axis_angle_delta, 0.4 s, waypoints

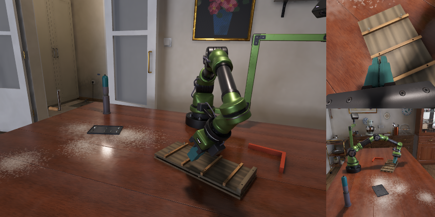R 469 40 63, -35 -46 -82, -81 59 2, 6. Camera 1030 119 371, -91 -30 -27, -32 95 3

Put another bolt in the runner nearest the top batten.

position: 0.9 2.8 3.6; rotation: 0.92 -0.40 0.06 25.6; gripper: 0.0
